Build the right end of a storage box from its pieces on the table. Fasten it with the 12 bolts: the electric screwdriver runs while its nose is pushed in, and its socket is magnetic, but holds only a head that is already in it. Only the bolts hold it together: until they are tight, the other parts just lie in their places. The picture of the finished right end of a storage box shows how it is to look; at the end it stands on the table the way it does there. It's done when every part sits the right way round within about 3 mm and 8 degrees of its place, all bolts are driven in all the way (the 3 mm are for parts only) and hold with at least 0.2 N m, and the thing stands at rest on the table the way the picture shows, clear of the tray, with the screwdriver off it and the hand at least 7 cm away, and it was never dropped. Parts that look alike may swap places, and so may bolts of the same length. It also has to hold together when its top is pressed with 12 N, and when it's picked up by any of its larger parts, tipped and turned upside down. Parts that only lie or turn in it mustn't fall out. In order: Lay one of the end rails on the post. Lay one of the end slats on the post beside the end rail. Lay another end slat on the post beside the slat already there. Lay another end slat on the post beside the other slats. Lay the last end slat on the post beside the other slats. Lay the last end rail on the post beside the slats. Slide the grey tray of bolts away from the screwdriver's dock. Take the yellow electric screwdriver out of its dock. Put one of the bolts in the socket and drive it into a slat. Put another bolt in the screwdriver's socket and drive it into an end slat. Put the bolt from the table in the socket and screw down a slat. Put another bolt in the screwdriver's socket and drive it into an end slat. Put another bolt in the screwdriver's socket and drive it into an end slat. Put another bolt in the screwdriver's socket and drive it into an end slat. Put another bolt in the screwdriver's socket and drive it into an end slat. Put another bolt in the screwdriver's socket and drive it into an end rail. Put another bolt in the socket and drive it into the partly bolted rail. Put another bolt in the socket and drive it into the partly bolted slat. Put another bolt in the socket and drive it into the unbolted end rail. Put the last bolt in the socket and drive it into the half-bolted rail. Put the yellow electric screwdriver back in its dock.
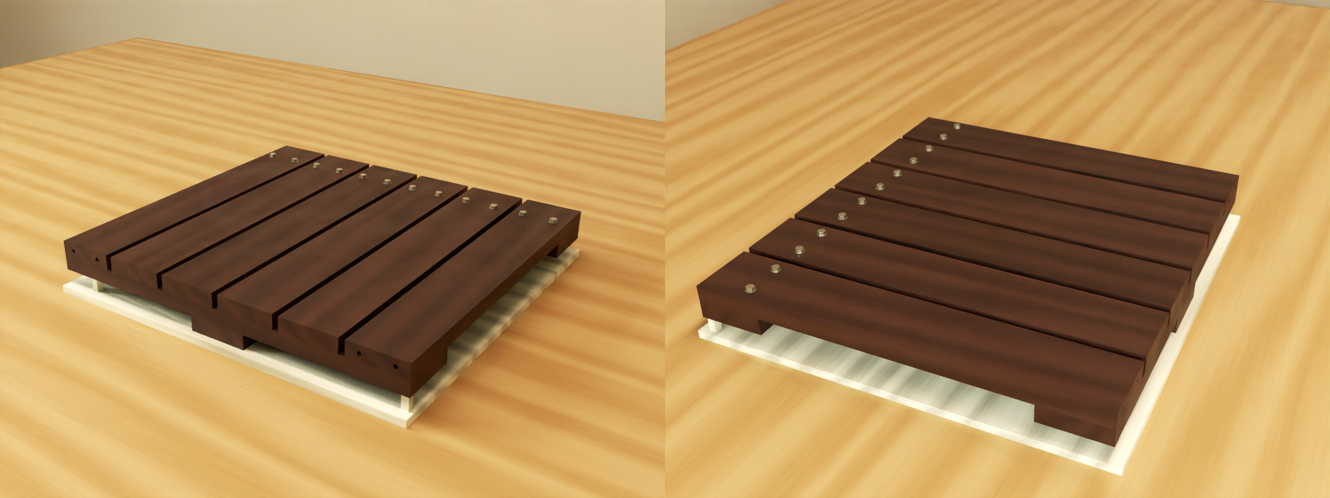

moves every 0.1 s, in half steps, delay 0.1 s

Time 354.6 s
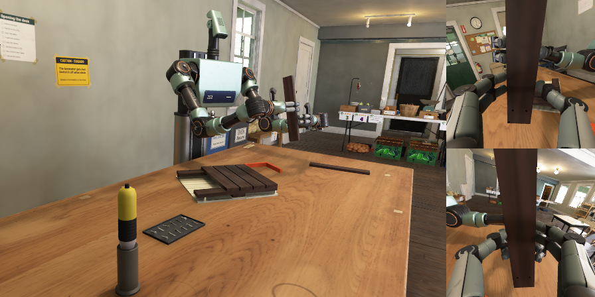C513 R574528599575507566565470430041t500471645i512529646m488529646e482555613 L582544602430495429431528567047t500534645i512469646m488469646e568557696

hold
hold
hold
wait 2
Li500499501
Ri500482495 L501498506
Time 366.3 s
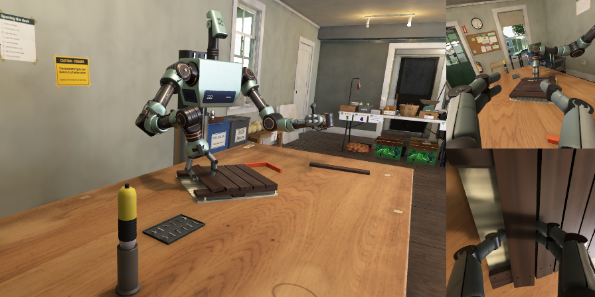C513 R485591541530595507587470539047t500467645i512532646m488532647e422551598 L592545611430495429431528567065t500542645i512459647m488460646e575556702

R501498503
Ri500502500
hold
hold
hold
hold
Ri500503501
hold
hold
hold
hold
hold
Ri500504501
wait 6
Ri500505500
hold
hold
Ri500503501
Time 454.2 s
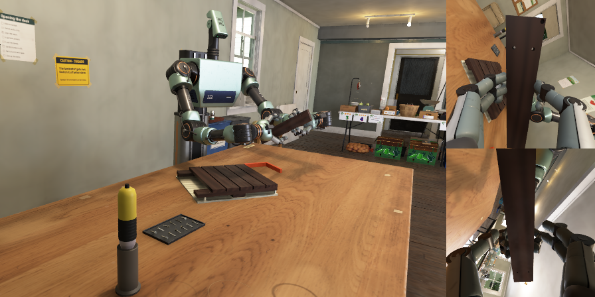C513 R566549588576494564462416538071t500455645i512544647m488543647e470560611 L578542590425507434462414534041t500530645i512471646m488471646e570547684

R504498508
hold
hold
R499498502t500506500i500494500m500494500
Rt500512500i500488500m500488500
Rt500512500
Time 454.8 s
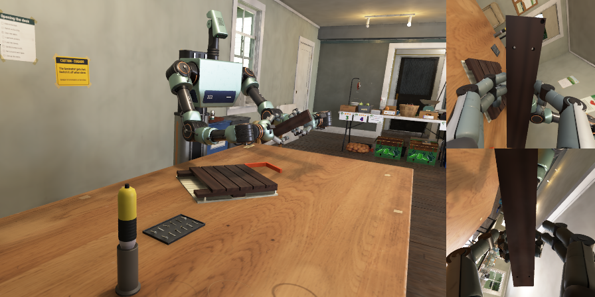C513 R567550590576494564462416538070t500456645i512543647m488543647e471560612 L577542590425507434462414534041t500530645i512471646m488471646e570547684

Rt500512500i500488500m500488500
Rt500512500i500488500m500488500
Rt500504499i500496499m500496499
Rt500510497i500492497m500492497
Rt500519493i500486495m500486495
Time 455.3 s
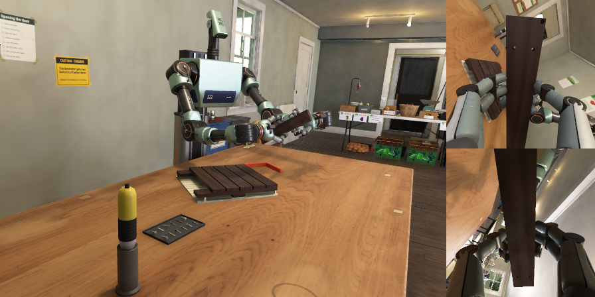C513 R567549590576494564462416538044t500469646i512530648m488530648e471560612 L578542590425507434462414534041t500530645i512471646m488471646e570547684

Rt500522493i500484495m500483495
Rt500523493i500482496m500481496
Rt500522493
Rm500481495
Ri500482495
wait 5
Lt500489498i500508499m500510498
Lt500501500i500501500m500501500
Lt500502500i500499500m500499500
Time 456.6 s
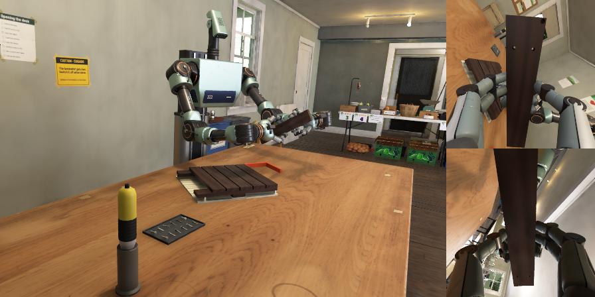C513 R567549590576494564462416538041t500471645i512529646m488529647e471560612 L577542590425507434462414534042t500530645i512471647m488471646e570547684

Lt500503500i500497500m500497500
Lt500503500i500496500m500497500
Lt500507500i500491500m500492500
Lt500509500i500491500m500491500
hold
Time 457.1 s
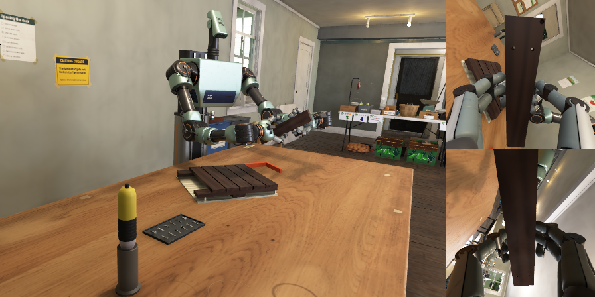C513 R567550590576494564462416538041t500471645i512529646m488529647e471560612 L578542590425507434462414534058t500538645i512463647m488463647e570547684

hold
hold
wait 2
L501498506
L506498509
L515496517
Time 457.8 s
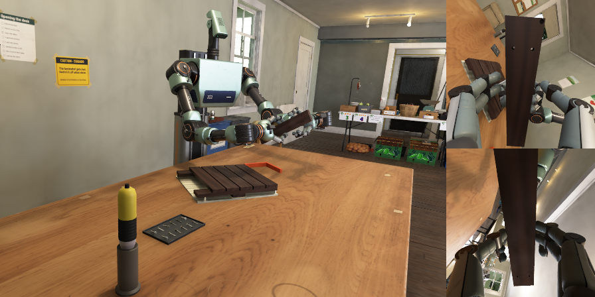C513 R567550590576494564462416538041t500471645i512529646m488529647e471560612 L578542591425507434462414534065t500542645i512460647m488459646e570547684

R497498501499500502500 L527496528
R486502496498500506500 L536496533
R470506487497502512500 L539496538
R448512473494504523500 L532494531
R427518461494504534500 L518496519
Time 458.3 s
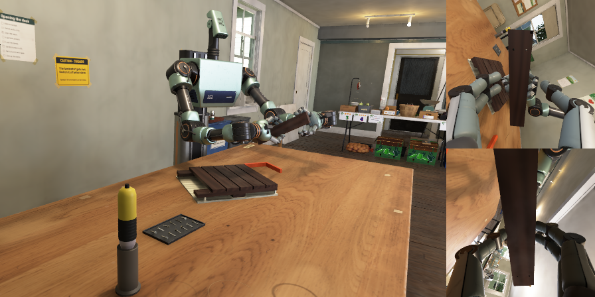C513 R561552586577503563471413540041t500471645i512529646m488529647e466560609 L587541598425507434462414534065t500542645i512460647m488459646e575546689

R412522451493506539500 L506496509
R409524449492508540500
R409526449491508542500
R413528450491510542500
R416528453491510539500
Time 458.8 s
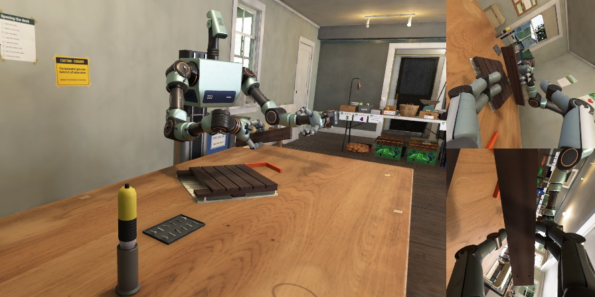C513 R540559574575533557504412547041t500471645i512529646m488529647e452558602 L588541599425507434462414534065t500542645i512460647m488459646e576546689

R418526457492512538500
R417522459490514537500
R412524456489516538500
R410524455489516538500
R410526455490516537500
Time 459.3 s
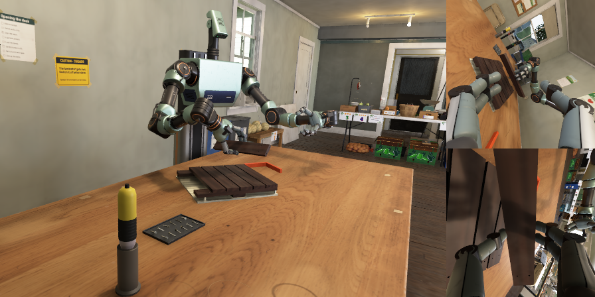C513 R517567561565563544540424551041t500471645i512529646m488529647e436552596 L588541599425507434462414534065t500542645i512460647m488459646e576546689

R411526453488518536500
R414526452487518534500
R414528452485520533500 L499498504
R411530453484522535500
R411530453484522535500
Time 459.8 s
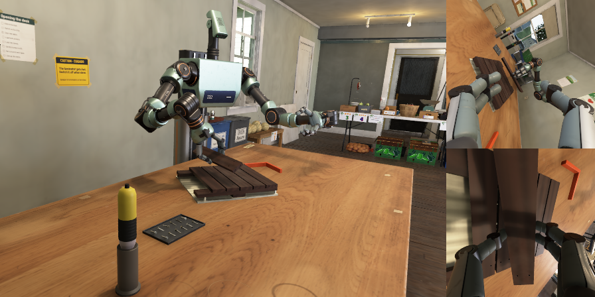C513 R493575547547584526569447548041t500471645i512529646m488529647e422546593 L588541599425507434462414534065t500542645i512460647m488459646e576546689

R415530455483522532500
R429532462485520526500
R448532473489514519500
R469528484492508512500
R488524497
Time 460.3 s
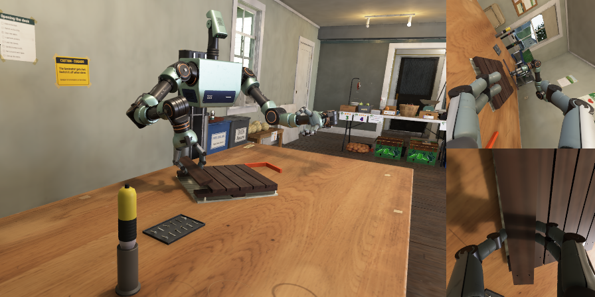C513 R474584537528595509587470540041t500471645i512529646m488529647e414542594 L588541599425507434462414534065t500542645i512460647m488459646e576546689

R496514502
hold
R501498503
hold
hold
hold
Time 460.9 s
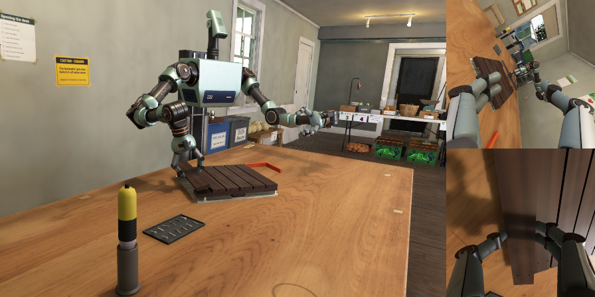C513 R473587536528596508587472540041t500471645i512529646m488529647e413543595 L588541599425507434462414534065t500542645i512460647m488459646e576546689

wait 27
Ri500483496
hold
hold
hold
hold
hold
hold
hold
hold
hold
hold
hold
hold
R501502503498502499500
R501510503497502498500
R501512506495502497500
R502510504
R501506503
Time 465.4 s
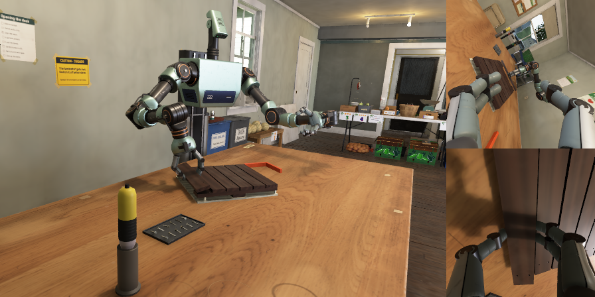C513 R473590536529595505587471539041t500471645i512529646m488529647e412543596 L588541599425507434462414534065t500542645i512460647m488459646e576546689

R501504503
R501502503
R499500502
hold
hold
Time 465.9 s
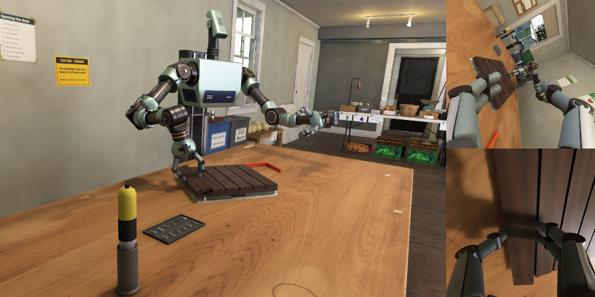C513 R473591536529595505587471539042t500470645i512530647m488530647e412544596 L588541599425507434462414534065t500542645i512460647m488459646e576546689

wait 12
Rt500517495i500486497m500485496
Rt500507499i500494499m500494499
Rt500499500i500501500m500501500
R501496503t500499500i500501500m500501500
hold
R502498504t500500499i500501500m500501500
Rt500499500i500502500m500502500
R502498504
R502498504t500499500i500503500
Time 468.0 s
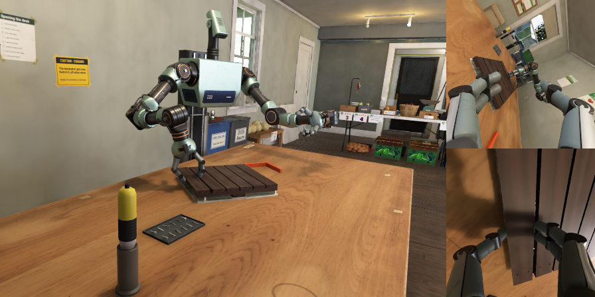C513 R474591536529595505587471539046t500468645i512531647m488531647e412544596 L588541599425507434462414534065t500542645i512460647m488459646e576546689

hold
Ri500502500
Ri500501500
Ri500499500
Ri500499500
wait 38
R502496504
hold
R504496505
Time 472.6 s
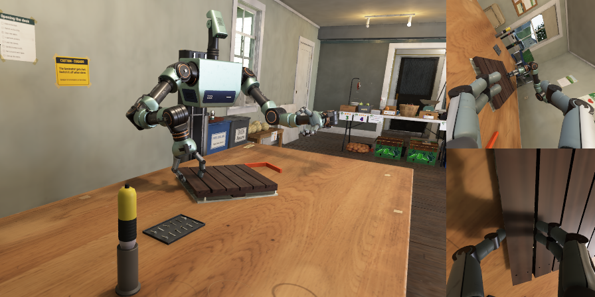C513 R474591536529595505587471539049t500467645i512533646m488533647e413544596 L588541599425507434462414534065t500542645i512460647m488459646e576546689

hold
R502498504
hold
hold
hold
hold
hold
Rt500501500
hold
hold
hold
hold
hold
Rt500502500
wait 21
Rt500501500
hold
hold
hold
hold
hold
hold
hold
hold
hold
hold
hold
hold
R497496501
R494492501t500502500
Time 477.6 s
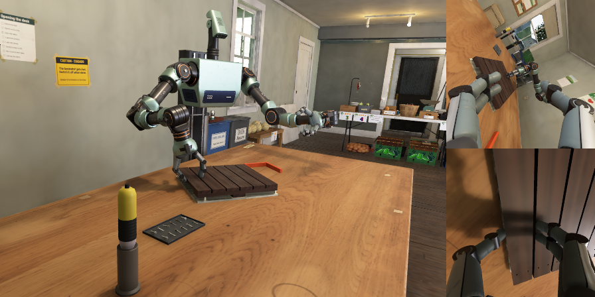C513 R475591537529595505587471539049t500467645i512533646m488533647e413544597 L588541599425507434462414534065t500542645i512460647m488459646e576546689

R494488501
R496478502t500499500
R498464503
R499454502
R501454503t500498500
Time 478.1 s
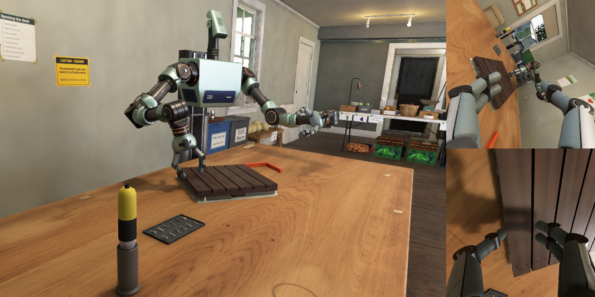C513 R474586536529595505587471539048t500467645i512533646m488533647e411542595 L588541599425507434462414534065t500542645i512460647m488459646e576546689

R501464503
R499482502
hold
hold
hold
hold
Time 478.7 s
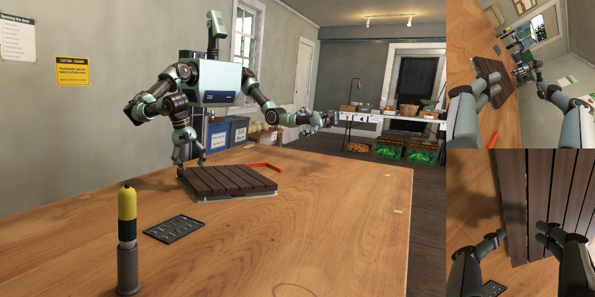C513 R474580536529595505587471539050t500466645i512533646m488533647e410539594 L588541599425507434462414534065t500542645i512460647m488459646e576546689

R501496503
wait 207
Rt500501501i500499499m500499499
Rt500510501i500492494m500492493
Rt500518503i500483480m500483480
Rt500525502i500481468m500481468
Rt500525500i500487469m500487470
hold
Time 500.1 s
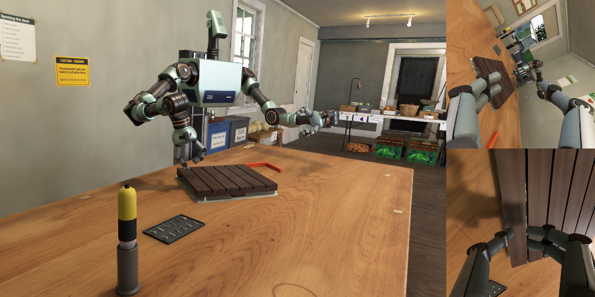C513 R474580536529595505587471539011t500485648i512513622m488513623e411539594 L588541599425507434462414534065t500542645i512460647m488459646e576546689

Rt500510498
Rt500505499i500500497m500500496
Rt500502499
hold
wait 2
B500498500
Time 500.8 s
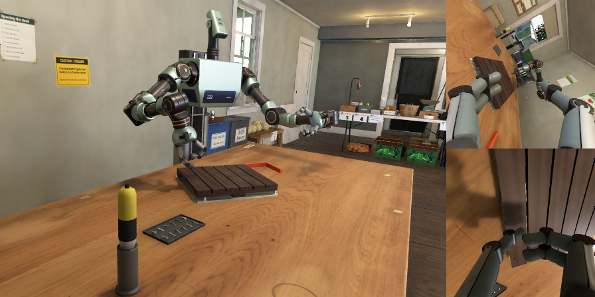C513 R474580536529595505587471539000t500500646i512511608m488511608e411539594 L588541599425507434462414534065t500542645i512460647m488459646e576546689

B500491500
B501480500
B501468500
B501457500
B501448501
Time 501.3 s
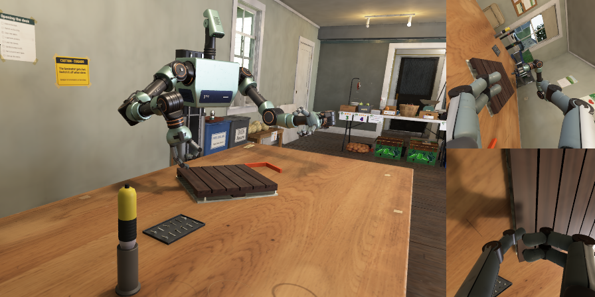C513 R468579530529596505587472539000t500500646i512511608m488511608e405539588 L582541593425506434463414534065t500542645i512460647m488459646e571546684

B502442501
B502436500
B502435500
B502433500
B502434501
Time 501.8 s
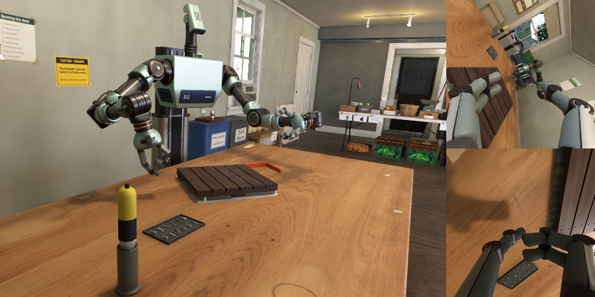C513 R444580506529595505587471540000t500500646i512511608m488511608e383539566 L558541569425507434462414534065t500542645i512460647m488459646e549546662

B501438501
B501445500
B501452500
B501463500
B501474500
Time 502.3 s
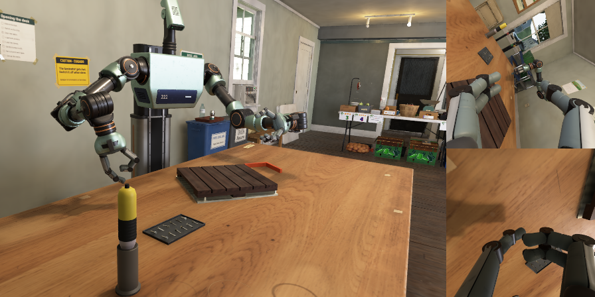C513 R423580485530595505587471540000t500500646i512511608m488511608e361539544 L537541548426507434462414533065t500542645i512460647m488459646e527546641

B501485500
hold
hold
hold
hold
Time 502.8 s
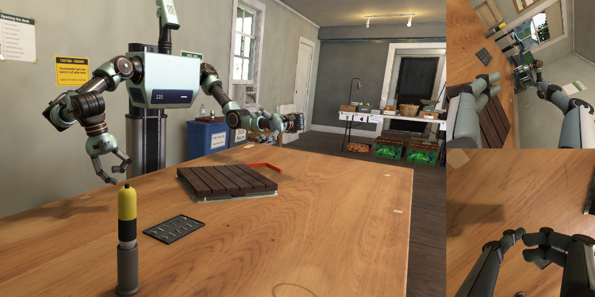C513 R420580482529595505587471540000t500500646i512511608m488511608e356539539 L534541545425507434462414534065t500542645i512460647m488459646e522546635

hold
hold
hold
hold
hold
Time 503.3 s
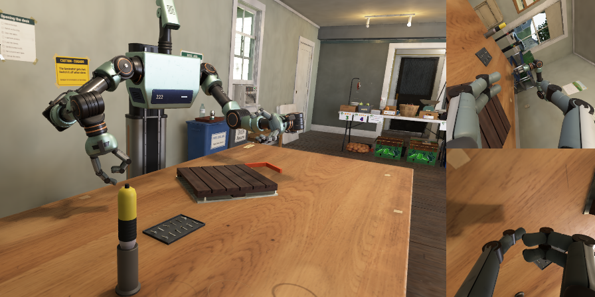C513 R420580482529595505587471540000t500500646i512511608m488511608e356539539 L534541545425507434462414534065t500542645i512460647m488459646e521546635

hold
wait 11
R504498501497496501500
R519500493491486503500
R539504485481470507500
R563510474469450511500
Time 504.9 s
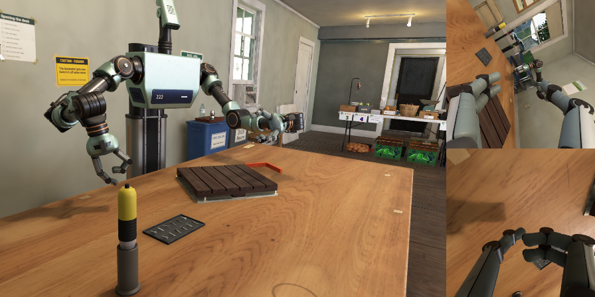C513 R422580480528596503584474547000t500500646i512511608m488511608e363543539 L533541545426507434462414534065t500542645i512460647m488459646e521546635

R584514464461434515500
R594512459458426520500
R593512458459426526500
R586516461461428529500
R584516464465430532500
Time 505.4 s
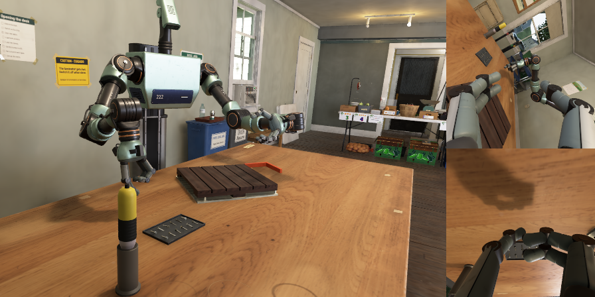C513 R444584469515597484542508591000t500500646i512511608m488511608e396552541 L534541545426507434462414534065t500542645i512460647m488459646e521546635

R584514464468432534500
R580510467471436533500
R559506477479452527500
R536504486486472517500
R514502493492488509500
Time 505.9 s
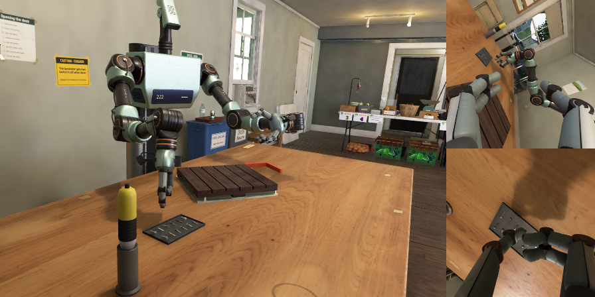C513 R463587460503595468488532594000t500500646i512511608m488511608e415550544 L534541545426507434462414534065t500542645i512460647m488459646e521546635

R500500500496496502500
hold
hold
R499498502
hold
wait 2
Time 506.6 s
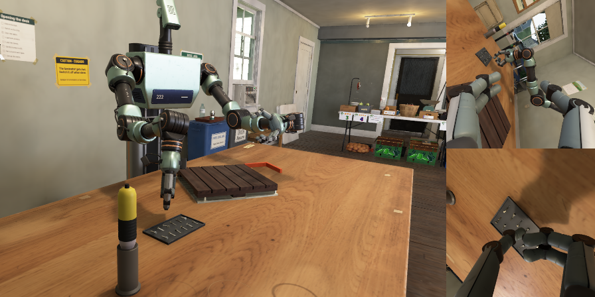C513 R465588459502593465482535592000t500500646i512511608m488511608e418550545 L534541545425507434462414534065t500542645i512460647m488459646e521546635

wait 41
R499502502
R499516502
R500528500
R500536500
R500536500
R499528502
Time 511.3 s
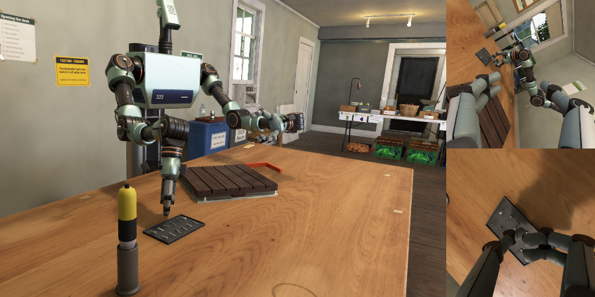C513 R465595459501594465482535592000t500500646i512511608m488511608e418550545 L534541545426507434462414534065t500542645i512460647m488459646e521546635

R500516500
R501510503
R499504504
R496504507
R488504511
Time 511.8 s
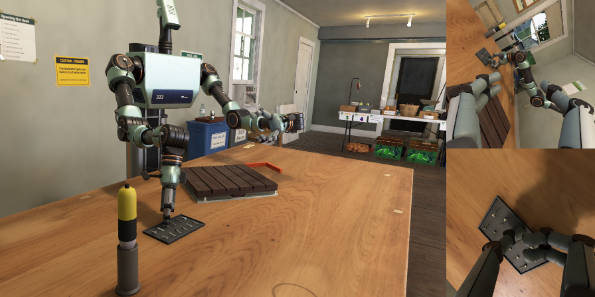C513 R465598459502593464482535592000t500500646i512511608m488511608e418551546 L534541545425507434462414534065t500542645i512460647m488459646e521546635

R472504520
R456506531
R432506544t500504499
R416506554t500507497
R409506557t500512496
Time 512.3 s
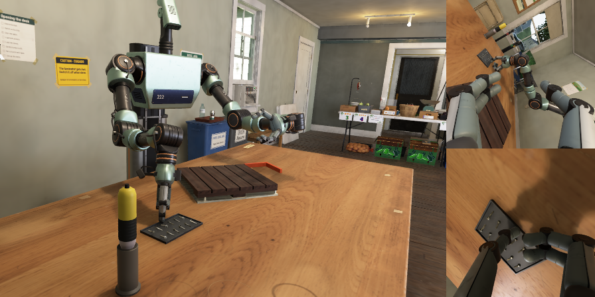C513 R457598465503593463481537591006t500488651i512511608m488511608e405560552 L535542545426507434462414534065t500542645i512460647m488459646e521546635

R411506558t500514495
R411508558t500517494
R412508559t500518493
R414508561t500520492
R413508562t500521491
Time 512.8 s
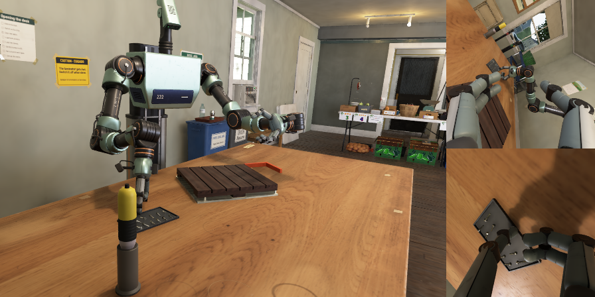C513 R438598479504593462481538591007t500486652i512511608m488511608e380565558 L534541545425507434462414534065t500542645i512460647m488459646e521546635

R415508563t500519491
R418508558t500519489
R427506552t500519489
R441506542t500519488
R461504529
